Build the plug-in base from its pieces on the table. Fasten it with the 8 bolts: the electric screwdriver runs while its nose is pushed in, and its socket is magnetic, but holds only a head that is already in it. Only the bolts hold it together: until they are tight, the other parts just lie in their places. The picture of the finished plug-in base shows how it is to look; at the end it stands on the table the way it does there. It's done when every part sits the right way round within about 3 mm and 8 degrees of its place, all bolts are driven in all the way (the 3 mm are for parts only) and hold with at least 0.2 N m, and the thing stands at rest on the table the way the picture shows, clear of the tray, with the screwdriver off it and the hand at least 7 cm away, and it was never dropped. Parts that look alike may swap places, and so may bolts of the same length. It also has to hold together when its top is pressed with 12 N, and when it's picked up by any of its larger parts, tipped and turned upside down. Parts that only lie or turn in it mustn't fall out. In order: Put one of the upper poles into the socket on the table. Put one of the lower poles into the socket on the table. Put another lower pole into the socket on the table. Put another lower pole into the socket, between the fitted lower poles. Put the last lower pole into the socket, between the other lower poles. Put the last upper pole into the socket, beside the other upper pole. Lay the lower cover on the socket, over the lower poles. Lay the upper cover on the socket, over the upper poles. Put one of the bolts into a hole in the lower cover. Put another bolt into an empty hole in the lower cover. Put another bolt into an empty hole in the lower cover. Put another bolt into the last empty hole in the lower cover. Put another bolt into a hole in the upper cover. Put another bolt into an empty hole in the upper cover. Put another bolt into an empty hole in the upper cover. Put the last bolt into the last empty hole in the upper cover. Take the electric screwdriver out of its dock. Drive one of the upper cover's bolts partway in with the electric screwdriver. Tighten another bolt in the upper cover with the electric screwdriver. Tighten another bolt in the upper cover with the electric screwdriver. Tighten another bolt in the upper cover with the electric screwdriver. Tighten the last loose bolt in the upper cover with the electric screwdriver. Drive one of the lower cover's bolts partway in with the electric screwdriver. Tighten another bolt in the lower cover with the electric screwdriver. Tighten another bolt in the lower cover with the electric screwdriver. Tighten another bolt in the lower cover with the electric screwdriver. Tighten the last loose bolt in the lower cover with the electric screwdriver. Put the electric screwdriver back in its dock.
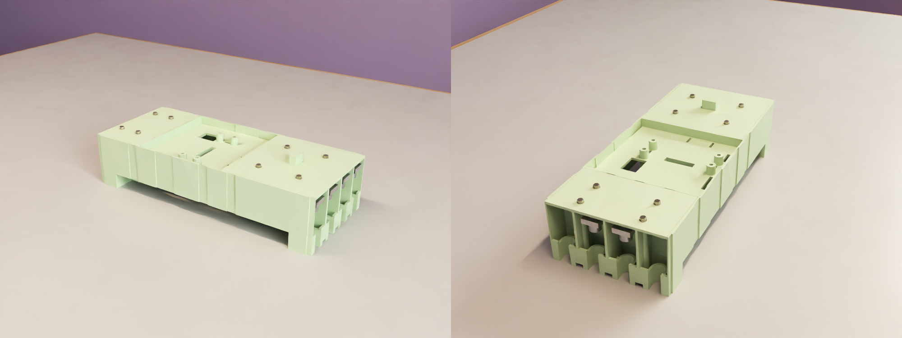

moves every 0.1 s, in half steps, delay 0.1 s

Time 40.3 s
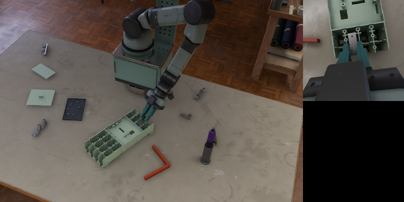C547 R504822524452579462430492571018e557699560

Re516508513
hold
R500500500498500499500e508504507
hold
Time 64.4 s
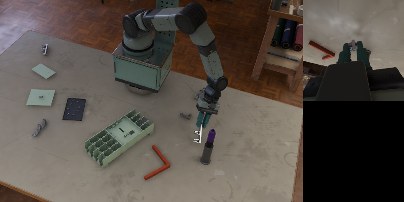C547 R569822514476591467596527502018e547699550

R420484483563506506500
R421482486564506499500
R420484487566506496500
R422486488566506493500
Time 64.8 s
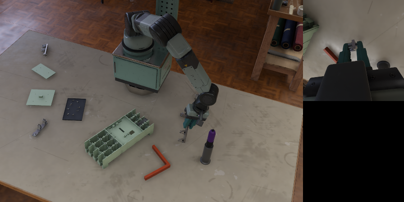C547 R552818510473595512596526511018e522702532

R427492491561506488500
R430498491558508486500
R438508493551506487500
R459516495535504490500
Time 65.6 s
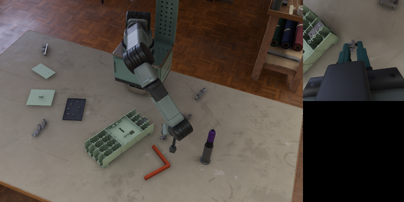C547 R532821508485576563599507515018e496727518

R501502498
hold
hold
hold
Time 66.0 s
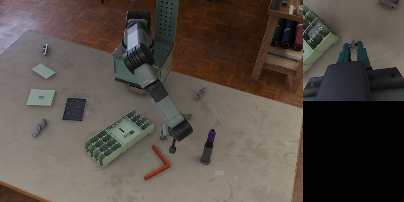C547 R532821508485576564599507515018e497728518

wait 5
R500502500498500499514
hold
hold
hold
hold
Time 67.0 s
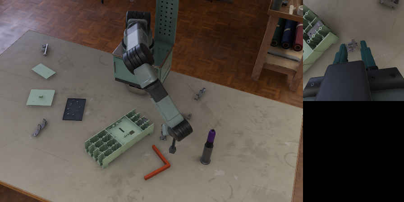C547 R532821508485576564599507515032e496727518

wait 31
R503498499
R504488493498502503500
R505478487498504508482
R505472487490512522500
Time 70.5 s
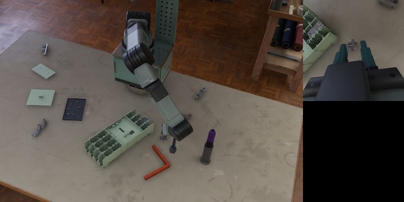C547 R532820507485576563599508514032e497727518

R505470491482524540500
R504472497472534555500
R502478501464540565500
R503484504458542568500
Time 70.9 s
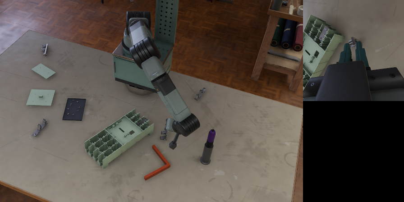C547 R533815505475578557594533496014e505720521

R504490505453542568500
R504492505451542564500
R503494504447542562500
R503496504442542559500
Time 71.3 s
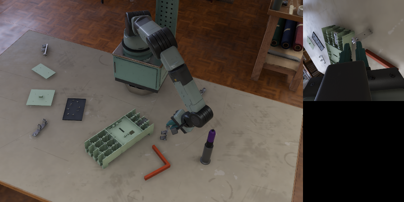C547 R534812506452577542562563454014e521713527

R504496505438540557500
R504498505435538555500
R504500505431536553500
R503500504429534550500
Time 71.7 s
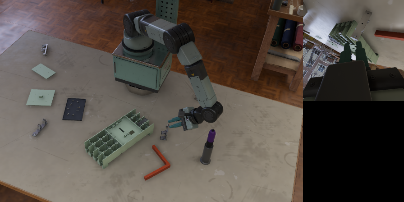C547 R534811507432568526518551416014e538713534

R504500505426530546500
R504502505424526542500
R504504505419524542500
R505504503418522541500
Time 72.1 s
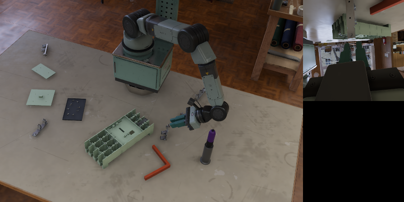C547 R535811508416552511487501401014e553718543

R504506505417518538500
R504508505417514534500
R503510506415510533500
R504512505412504531500
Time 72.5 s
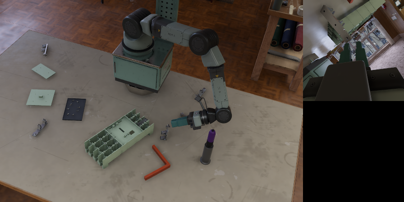C547 R536813509405530498482441421014e566731553

R504518505413500529500
R503522504416498527500
R499522502426494523500
R494520499443494516500
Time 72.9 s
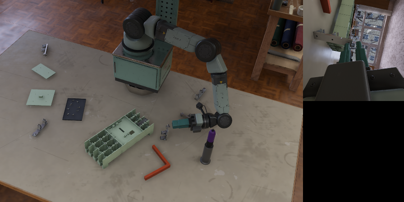C547 R537816510401506489498404471014e574749563

R488514498465496510500
R488506498484498505500
hold
R498498499
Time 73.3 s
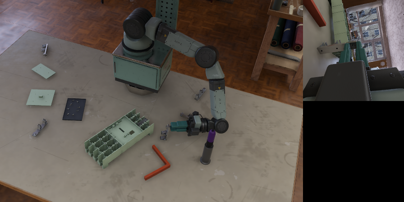C547 R535819509401493486507400501014e575760566

hold
hold
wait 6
R500502500
R497502501
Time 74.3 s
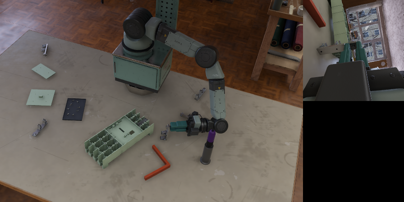C547 R535819509401493485507400501014e575759566

R495500502
R493500501
R494500499
R494500499
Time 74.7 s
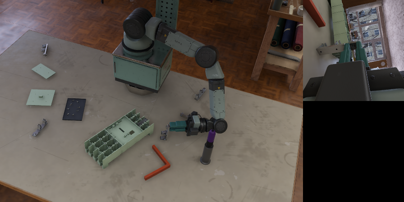C547 R534819509401493485507400501014e575759566

R494500499
hold
hold
R500500500500500500486
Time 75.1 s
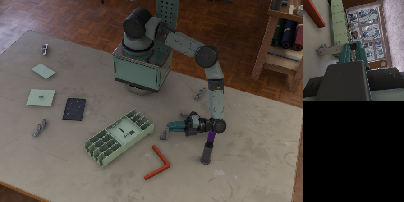C547 R533819509401493485507400501014e575759566

hold
hold
hold
hold
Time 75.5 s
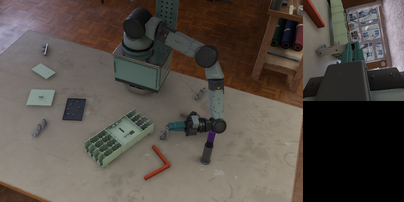C547 R533819509401493485507400501007e575759566

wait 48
R500500500
R500498500
R497490498503500499500
R493476496504500497500
R482464483508500486500
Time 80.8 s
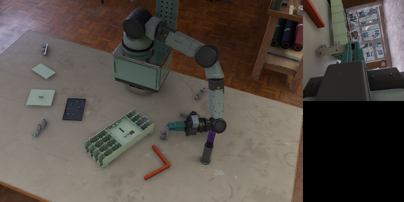C547 R532818509401494485506400501007e575758566

R467460461514500471500
R449462444522498457500
R435472436528496449500
R428482437530492446500
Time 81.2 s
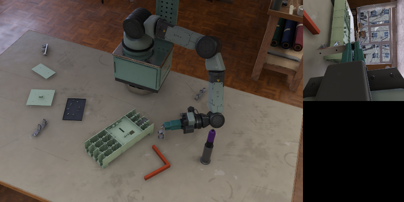C547 R525811502402514485488401490007e573739561

R422486434528490445500
R419488436527490444500
R418490438527488444500
R415490443524486445500
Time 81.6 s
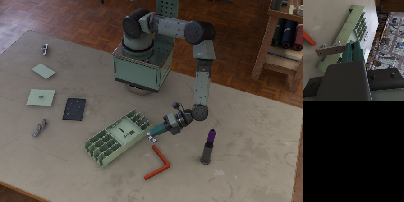C547 R510808488416553487452418469007e556714548

R414492452523484446500
R410496457520484447500
R407502462518482448500
R403506464516482447500
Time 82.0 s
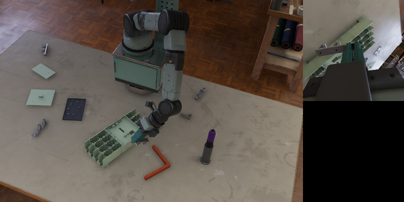C547 R492806478445583491430448450007e525697537

R406508468515480449500
R408510472511480451500
R410514480509482455500
R425522486507486463500
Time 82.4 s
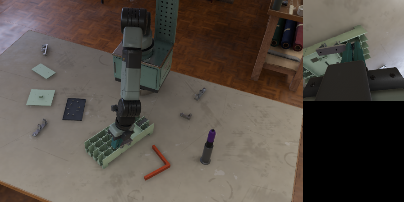C547 R472808471479598496425481436007e487694533

R452528492505490475500
R473528494502494485500
R490518497
hold
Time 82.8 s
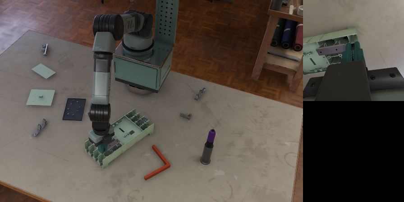C547 R460813469499600498428498430007e466702533

hold
hold
hold
hold
R500500500
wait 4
R499502502503500499500
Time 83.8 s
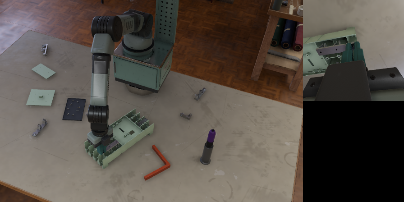C547 R460814468499600498428498430007e466703532

R499506502503500495500
R499516502499500493500
R497524501494500490500
R498530499492500489500
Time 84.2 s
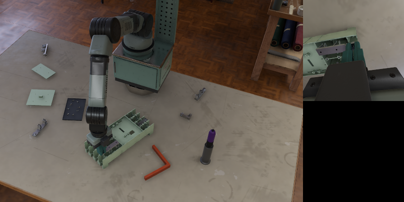C547 R460816469502600498428501430007e464705532

R498530499491500491500
R500526500492500493500
R501516498494500494500
R501510498
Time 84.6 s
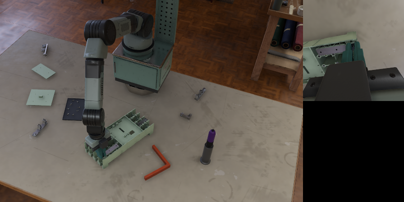C547 R460822469509599492428501430007e459708533

R502506501
R502502501
R503502502
R502502501
R499504502
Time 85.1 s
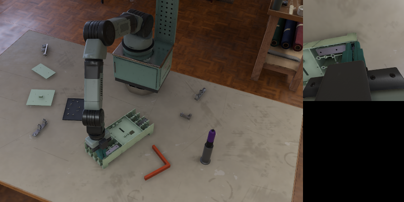C547 R460823469509599492428501430007e458709533

R497504501503500502500
R496504503506500506500
R499504502507500508500
R500504500507500508500
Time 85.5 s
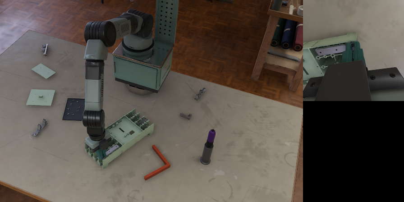C547 R460823469507600494428501430007e459709532

R500504500508500507500
R501504498508500507500
R501504498506500506500
hold
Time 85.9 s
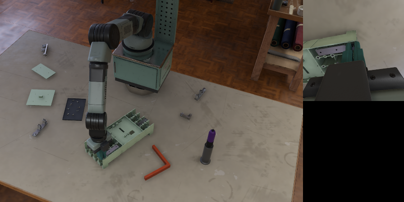C547 R460824469502600500428501430007e463710530

hold
R498500499500500500500
hold
hold
R500498500
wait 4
R500500500502500501500
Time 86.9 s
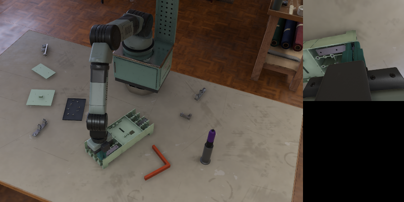C547 R460824469501600500428501430007e464711529

R500502500503500504500
R498506499506500506500
R498508499506500506500
R497506501504502505500
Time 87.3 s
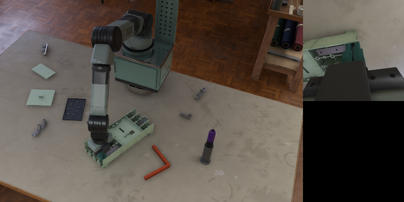C547 R460825468499600503428502430007e466712528

R497504501503502504514
R497502501501500503507
hold
hold
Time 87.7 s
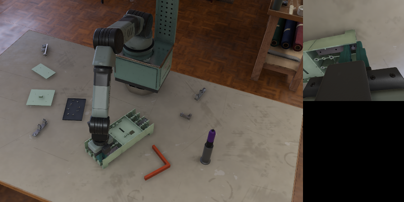C547 R459825469497600505428501431015e467713527

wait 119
R500498500
R501498498
R499492497
R498482499500504500500
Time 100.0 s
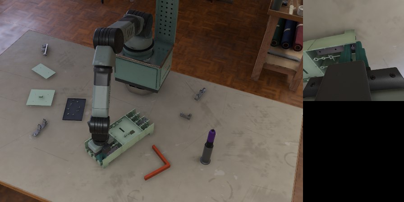C547 R459825469497600505428501431014e467713527

R491472500500514500518
R472474501499534502500
R453484501499558502500
R435494505499582502500
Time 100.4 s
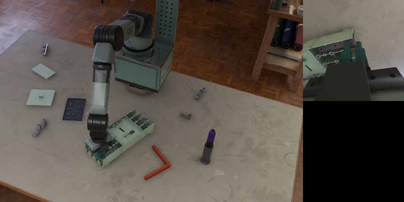C547 R457821468497600505420500440016e467710528

R425504507498594503500
R423508510500600504500
R423508514500602504500
R421506518500602504500
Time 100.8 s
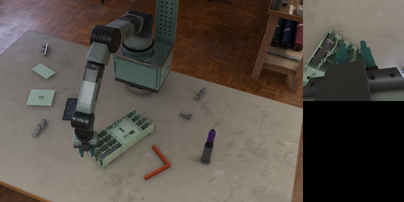C547 R442821470498600506400498500032e464713528

R422506521500602504500
R426506525500600504500
R425506527499602506500
R427506533499602506500
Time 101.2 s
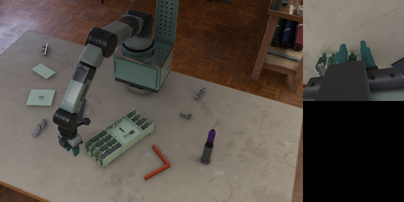C547 R426822474499600506426495567032e460716529

R430506534500600504500
R428506538500602504500
R427508540502602505500
R431506542502600505500
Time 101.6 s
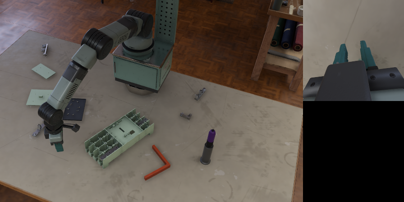C547 R411823481500600506492494599032e455719530

R434506544502602505500
R439504544502602505500
R443502548502600505500
R443502553502600505500
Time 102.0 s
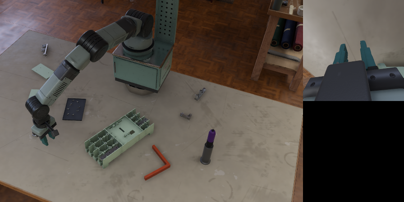C547 R397824491501600507561494579032e450723531

R443504557503602506500
R445506558504602505500
R451506560504600505500
R456512558503592506500
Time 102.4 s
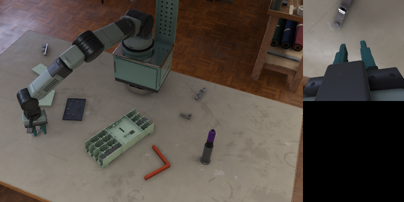C547 R385825502503600507598496517032e445726533

R465518551502578505500
R479524534501548503500
R488526521502526501500
R499520506502510501500
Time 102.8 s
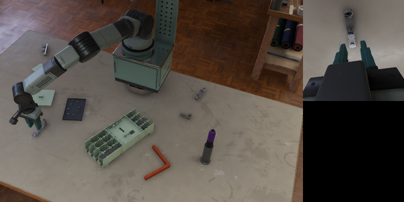C547 R378828512503600507593499464032e441729536

R500512504
hold
hold
hold
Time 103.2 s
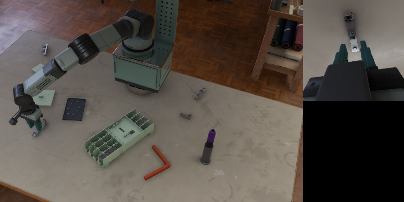C547 R378831514503600508591500460032e440731535

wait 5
R502502501
R501506503
R500510500
R500516500
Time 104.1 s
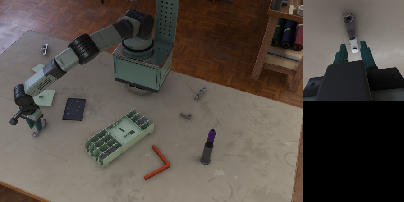C547 R378832514503600508592500460032e441731535

R501518498
R498518499
R498516499
R500516500
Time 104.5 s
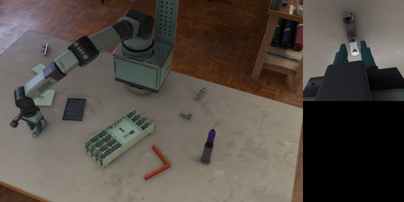C547 R378836514503600508592500460032e440733535

R502516501
R501518503
R499516502
R500512500
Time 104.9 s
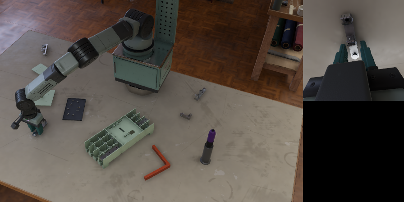C547 R378839514503600508592500460032e439736535

R500506500
R500504500
hold
R500500500500500500468
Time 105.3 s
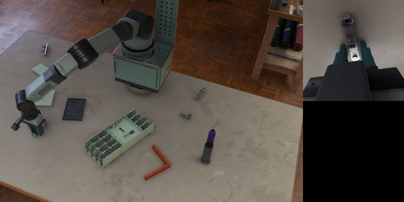C547 R378841514503600508592500460032e439737535

hold
hold
hold
hold
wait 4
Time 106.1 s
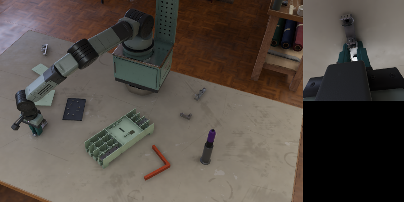C547 R378841514503600508592500460019e439737536

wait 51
R501496498
R499486502498498499500
R498470508497498498500
R502460529489494491500
R508456555480486482500
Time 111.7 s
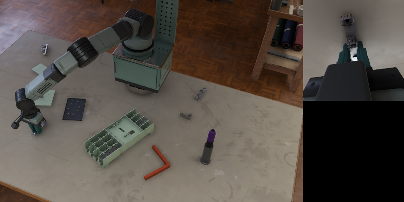C547 R378838515504600506592499461018e439734536

R510458581470480476500
R512460594463478472500e435430592
R517466601456476473500
R523472602449474476500
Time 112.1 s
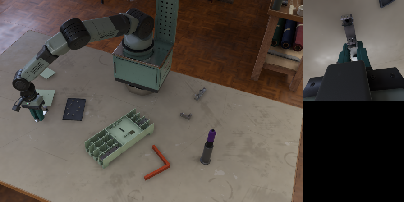C547 R380829529519598488594479475018e429719549

R530478599444476481500
R533478594442478486500
R536478596439480491500
R539478599434482495500
